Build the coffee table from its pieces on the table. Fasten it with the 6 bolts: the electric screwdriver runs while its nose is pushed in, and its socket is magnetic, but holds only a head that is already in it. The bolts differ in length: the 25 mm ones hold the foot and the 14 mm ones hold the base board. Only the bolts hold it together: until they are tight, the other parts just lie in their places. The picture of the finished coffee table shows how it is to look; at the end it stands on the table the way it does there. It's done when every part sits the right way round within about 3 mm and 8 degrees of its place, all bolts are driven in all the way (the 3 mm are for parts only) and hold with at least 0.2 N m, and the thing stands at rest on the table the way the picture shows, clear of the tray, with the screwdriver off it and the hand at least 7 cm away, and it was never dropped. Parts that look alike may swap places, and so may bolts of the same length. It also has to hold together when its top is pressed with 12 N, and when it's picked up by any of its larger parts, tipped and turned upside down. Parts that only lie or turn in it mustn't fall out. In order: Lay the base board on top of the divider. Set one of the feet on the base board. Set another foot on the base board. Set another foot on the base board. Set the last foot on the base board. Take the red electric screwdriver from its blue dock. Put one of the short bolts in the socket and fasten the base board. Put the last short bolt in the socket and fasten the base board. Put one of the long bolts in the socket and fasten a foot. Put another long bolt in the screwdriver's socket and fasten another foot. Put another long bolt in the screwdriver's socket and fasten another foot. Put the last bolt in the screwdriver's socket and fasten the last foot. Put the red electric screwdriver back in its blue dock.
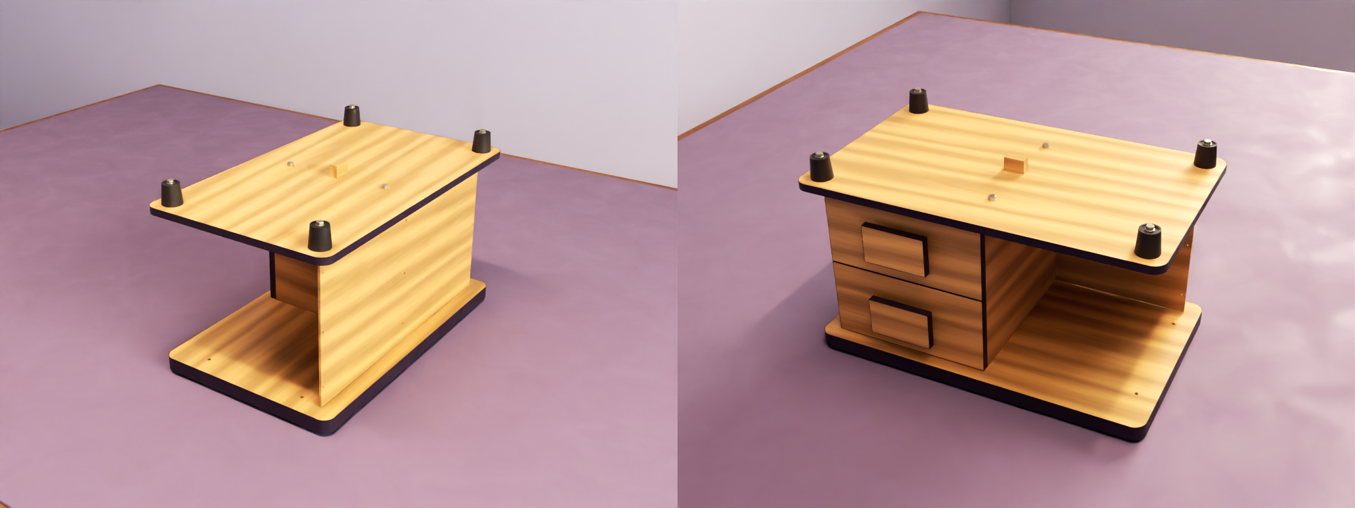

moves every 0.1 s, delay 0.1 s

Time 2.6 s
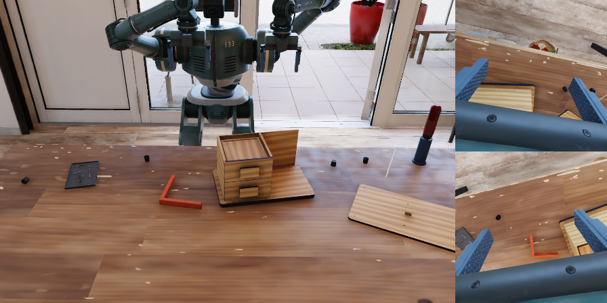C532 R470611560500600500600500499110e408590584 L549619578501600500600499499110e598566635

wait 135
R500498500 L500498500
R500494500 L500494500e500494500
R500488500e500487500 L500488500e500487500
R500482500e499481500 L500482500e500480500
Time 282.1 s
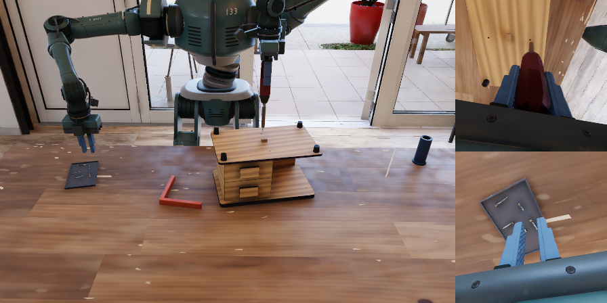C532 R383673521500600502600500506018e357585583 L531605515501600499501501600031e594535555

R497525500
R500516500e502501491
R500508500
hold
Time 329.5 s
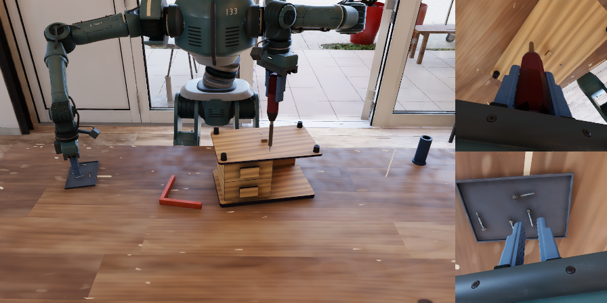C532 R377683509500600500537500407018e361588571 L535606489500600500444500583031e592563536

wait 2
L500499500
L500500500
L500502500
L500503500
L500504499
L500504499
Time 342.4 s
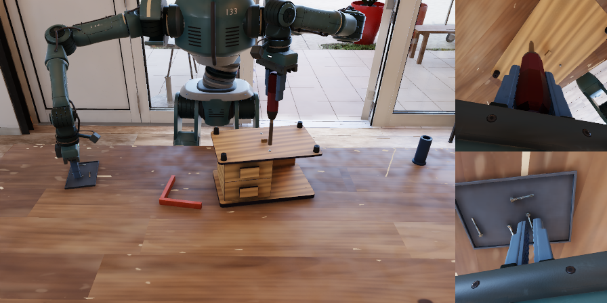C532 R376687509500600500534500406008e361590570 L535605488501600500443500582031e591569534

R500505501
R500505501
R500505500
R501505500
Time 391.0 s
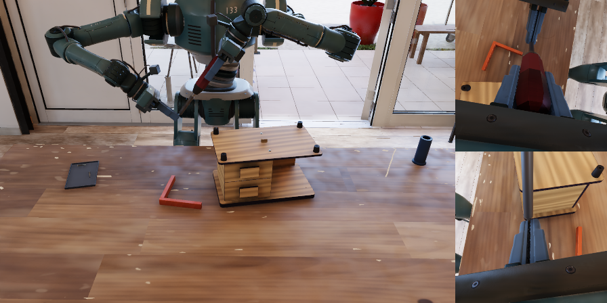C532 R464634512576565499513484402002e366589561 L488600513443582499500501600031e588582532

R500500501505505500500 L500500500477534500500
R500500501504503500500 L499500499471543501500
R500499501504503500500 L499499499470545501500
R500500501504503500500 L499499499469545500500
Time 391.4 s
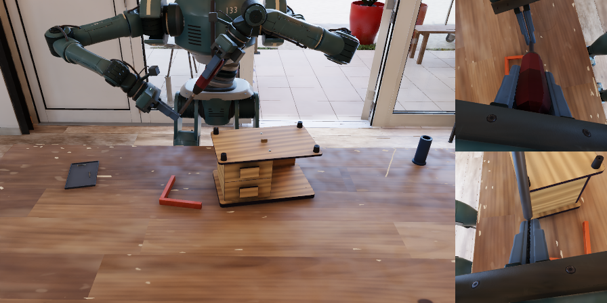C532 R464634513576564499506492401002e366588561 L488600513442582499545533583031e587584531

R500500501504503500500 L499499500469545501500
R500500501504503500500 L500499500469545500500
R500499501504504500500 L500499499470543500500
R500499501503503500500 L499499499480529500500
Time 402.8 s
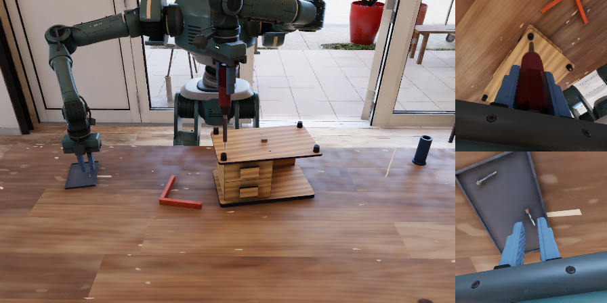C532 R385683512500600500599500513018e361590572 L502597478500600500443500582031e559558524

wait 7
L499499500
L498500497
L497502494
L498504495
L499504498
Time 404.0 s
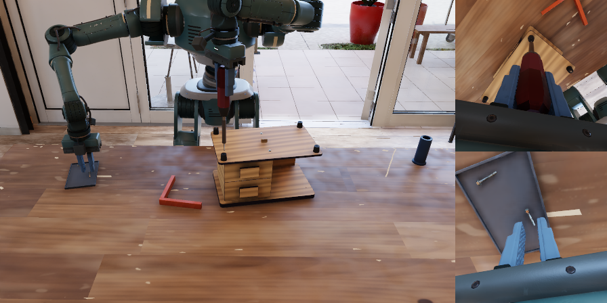C532 R385683512500600500599500513018e361590572 L501597477500600500443500582031e558559524

L500502500
L500500500
hold
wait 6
L499500500
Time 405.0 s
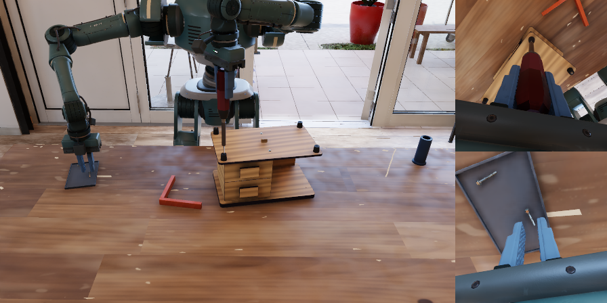C532 R385683512500600500599500513018e361590572 L501599476500600500443500582031e557559523

L499502500
L500504500
L500504500
L500499500
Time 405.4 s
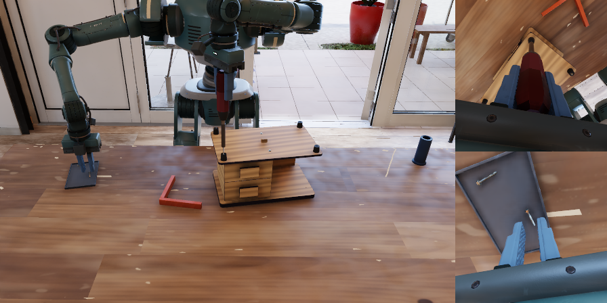C532 R385683512500600500599500513018e361590572 L501600476500600500443500582031e558560523

hold
hold
hold
hold
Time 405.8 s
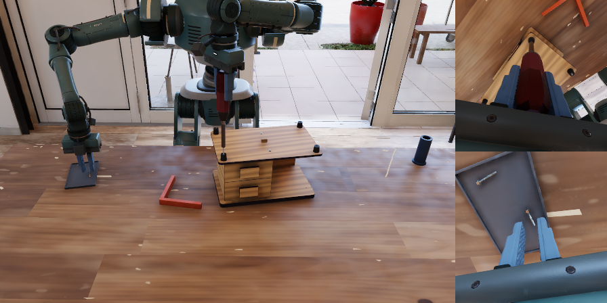C532 R385683512500600500599500513018e361590572 L501600476500600500443500582031e557560523

hold
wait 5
L500498500
L500497500
hold
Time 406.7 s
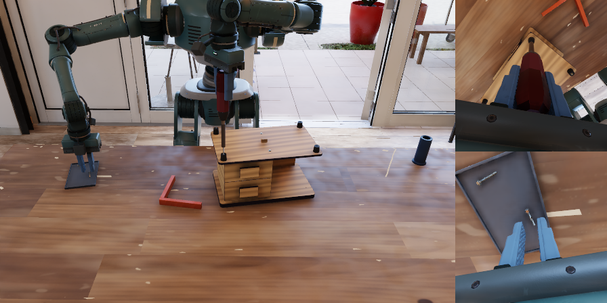C532 R385683512500600500599500513018e361590572 L501600476500600500443500582031e557560523

L499498501
L500499501
L500501501
L500503500
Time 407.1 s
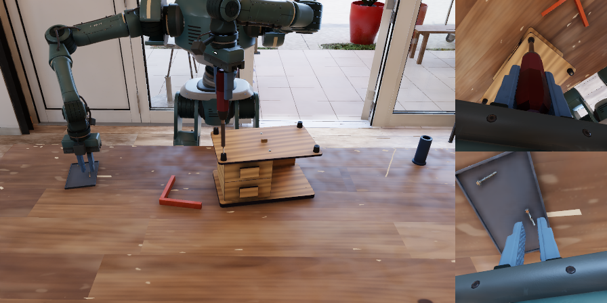C532 R385683512500600500599500513018e361590572 L501599476500600500443500582031e558560523

L500504500
L501504500
L501504500
L501504500
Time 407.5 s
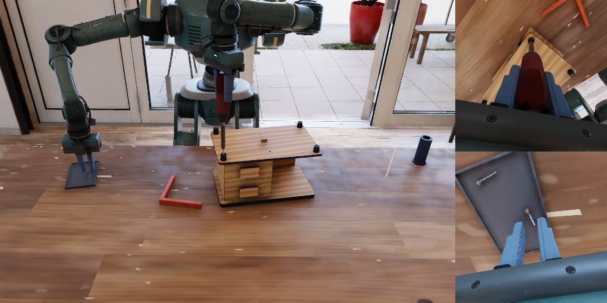C532 R385683512500600500599500513018e361590572 L501601476500600500443500582031e558561523

L501505500
L501505500
L500505501
L499504501
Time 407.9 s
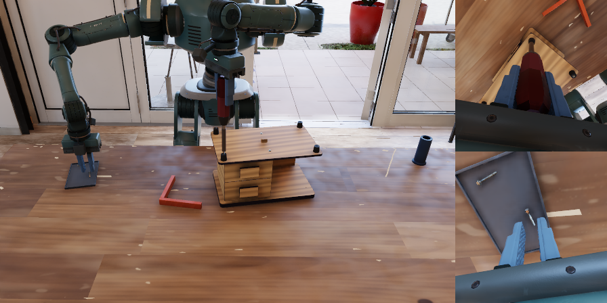C532 R385683512500600500599500513018e361590572 L501604476500600500443500582031e559562523

L500499500
L500499500
hold
hold
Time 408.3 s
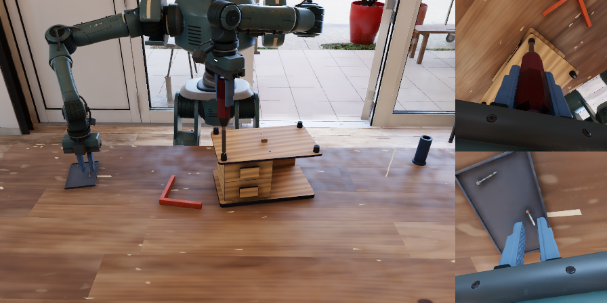C532 R385683512500600500599500513018e361590572 L501604476500600500443500582031e559562523

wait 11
L501500500
L500500501
hold
L499500501
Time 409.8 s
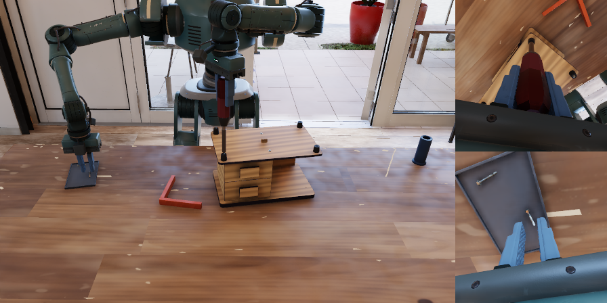C532 R385683512500600500599500513018e361590572 L501604476500600500443500582031e559562523

L498500501
L498500500
L499500499
L500500498
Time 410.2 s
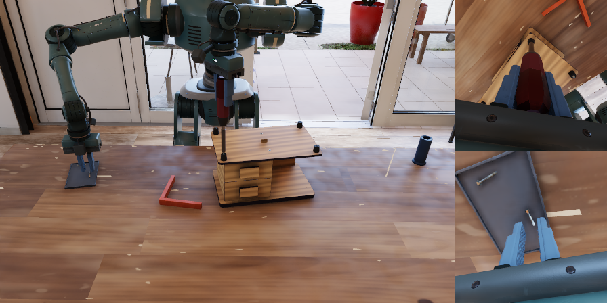C532 R385683512500600500599500513018e361590572 L501604477501600500443500582031e558562523

hold
L501499499
L502499500
L502500500
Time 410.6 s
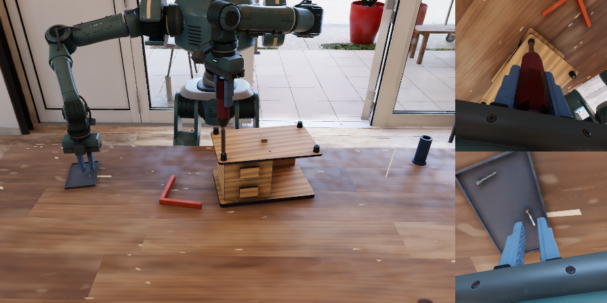C532 R385683512500600500599500513018e361590572 L501604476500600500443500582031e558562523

L501500501
L500500501
L499500500
L499500500
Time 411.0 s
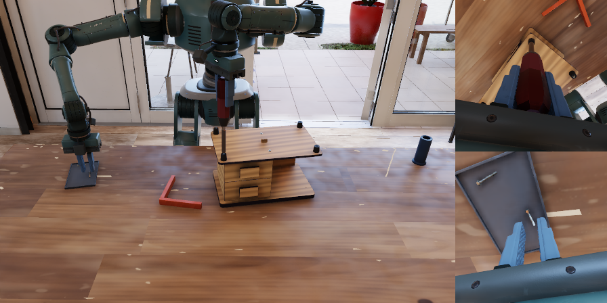C532 R385683512500600500599500513018e361590572 L501604476500600500443500582031e559562523

hold
hold
hold
Le500505499
hold
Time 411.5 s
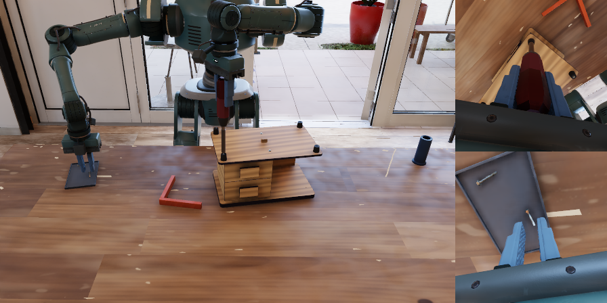C532 R385683512500600500599500513018e361590572 L501604476500600500443500582031e559562523

hold
hold
L500502500
L500503500
L500505500
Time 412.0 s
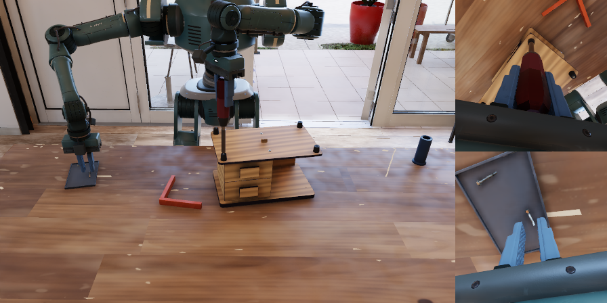C532 R385683512500600500599500513018e361590572 L501604476500600500443500582031e559564523

L500505500
L500505500
L500505500
L500505500
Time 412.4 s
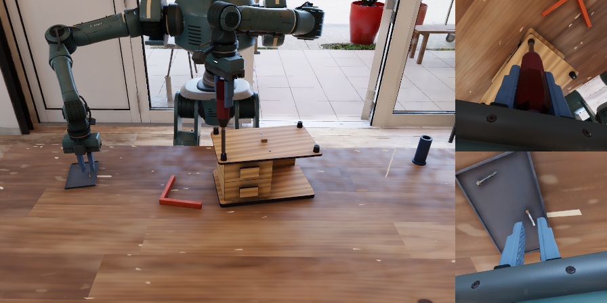C532 R385683512500600500599500513018e361590572 L501605476500600500443500582031e559564523

L500506500
hold
hold
L500505499
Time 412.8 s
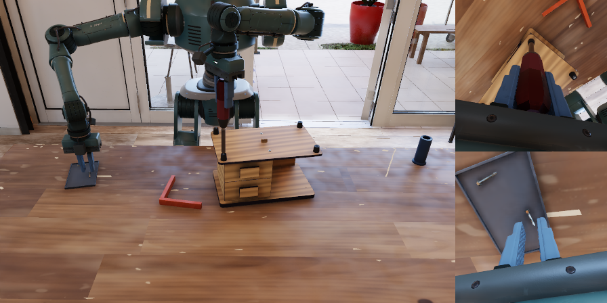C532 R385683512500600500599500513018e361590572 L501605477500600500443500582031e559564522

L500506499
L500506500
L500506500
hold
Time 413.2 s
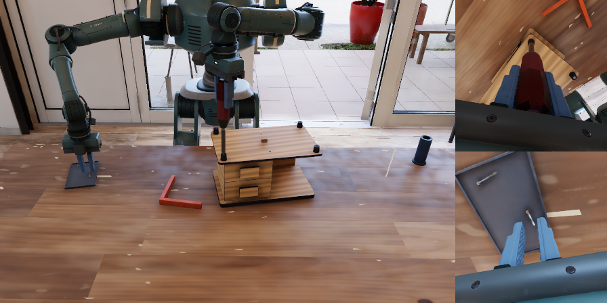C532 R385683512500600500599500513018e361590572 L501605477500600500443500582031e559564522

hold
hold
hold
hold
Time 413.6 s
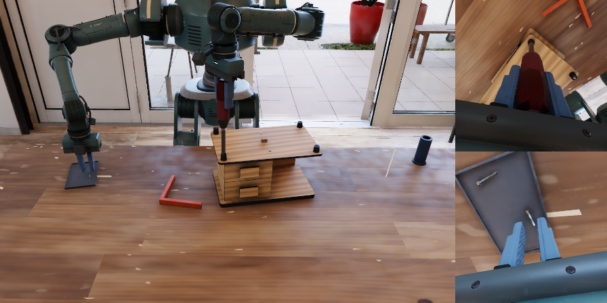C532 R385683512500600500599500513018e361590572 L501606476500600500443500582031e559564522

hold
hold
hold
hold
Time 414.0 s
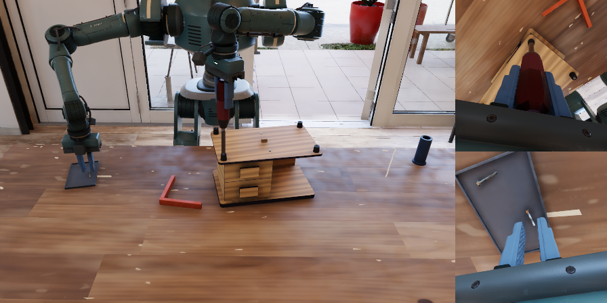C532 R385683512500600500599500513018e361590572 L501606476500600500443500582031e559564522

L500506500
hold
L500506500
hold
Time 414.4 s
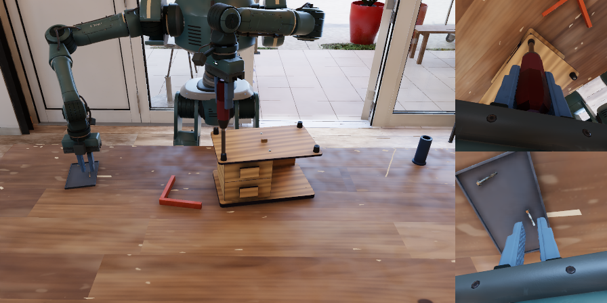C532 R385683512500600500599500513018e361590572 L501606477500600500443500582031e559564522

L500506499
L500507499
hold
L500506500
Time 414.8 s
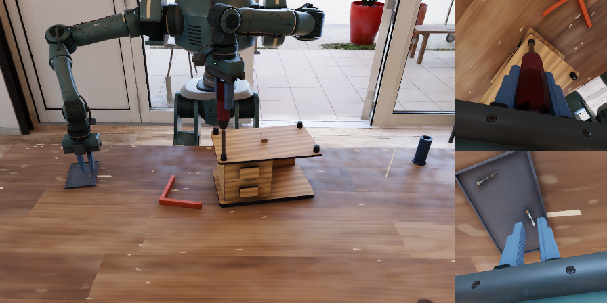C532 R385683512500600500599500513018e361590572 L501606476500600500443500582031e559565522

hold
hold
L500507500
hold
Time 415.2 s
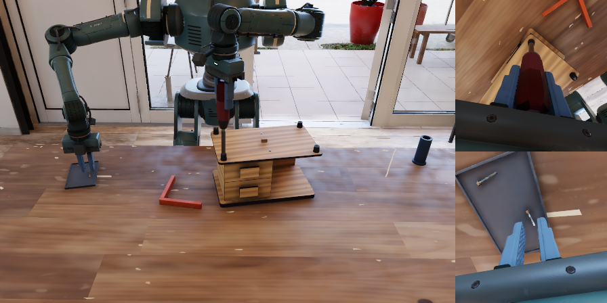C532 R385683512500600500599500513018e361590572 L501606477500600500443500582031e559565522

hold
L500506499
hold
hold
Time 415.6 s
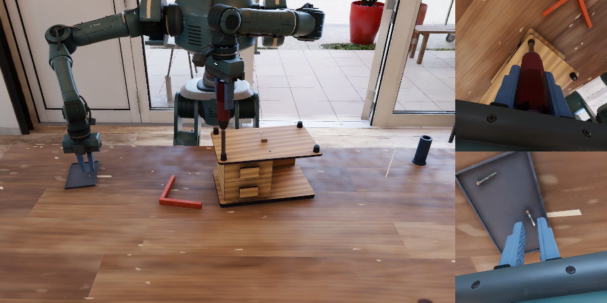C532 R385683512500600500599500513018e361590572 L501606476500600500443500582031e559565522

L500506500
hold
L500507500
hold
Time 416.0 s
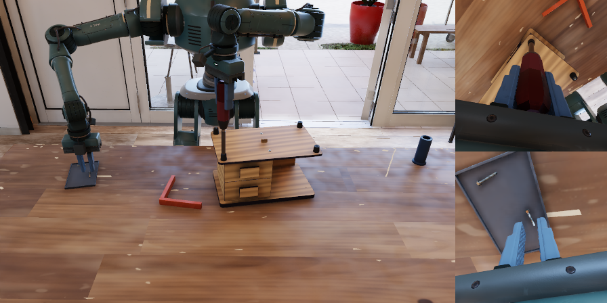C532 R385683512500600500599500513018e361590572 L501607477500600500443500582031e559565522

hold
hold
hold
hold
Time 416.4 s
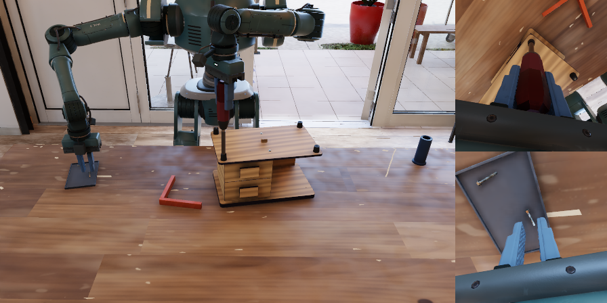C532 R385683512500600500599500513018e361590572 L501607477500600500443500582031e559565522

hold
hold
hold
hold
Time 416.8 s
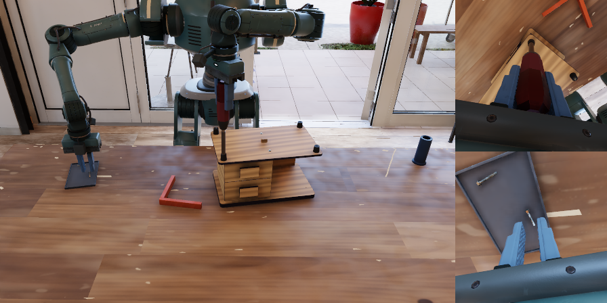C532 R385683512500600500599500513018e361590572 L501607477500600500443500582031e559565522

L500506500
hold
hold
hold
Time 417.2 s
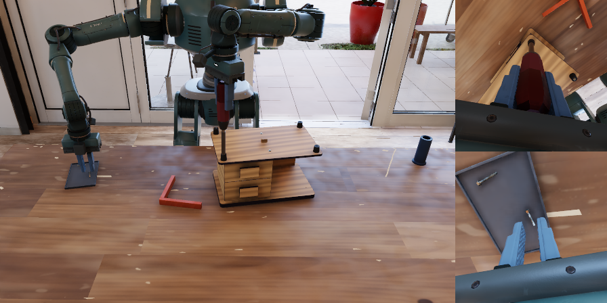C532 R385683512500600500599500513018e361590572 L501607477500600500442500582031e559565522

hold
Le499511498
hold
hold
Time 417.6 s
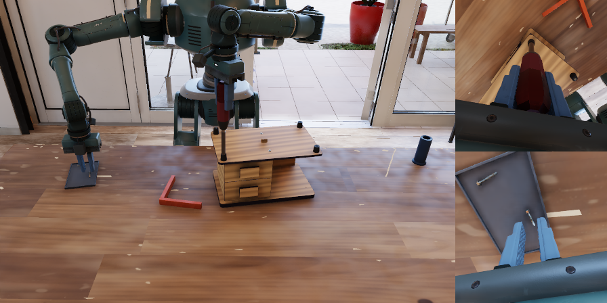C532 R385683512500600500599500513018e361590572 L501607477500600499443501582031e559566522

hold
hold
hold
hold
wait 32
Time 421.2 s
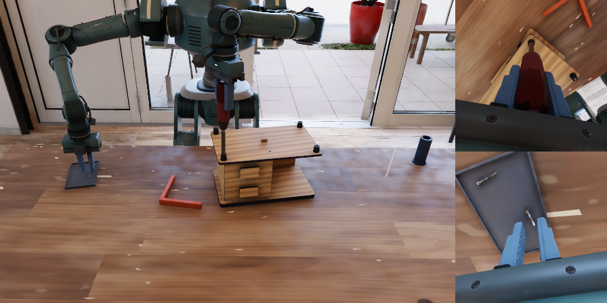C532 R385683512500600500599500513018e361591572 L501607477500600500443500582031e559567522

hold
R500500500500500500494
R500502500500499500500 L500502499
R500504500500497500500 L499497499
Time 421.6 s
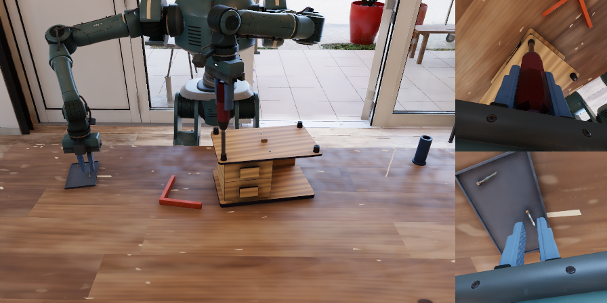C532 R385683512500600500599500513013e361591572 L501607477500600500443500582031e559567522

R501507500500495500500 L499492499
R501508500500495500500 L499489500
R500507500500497500500 L500485500
R500505500 L500485501
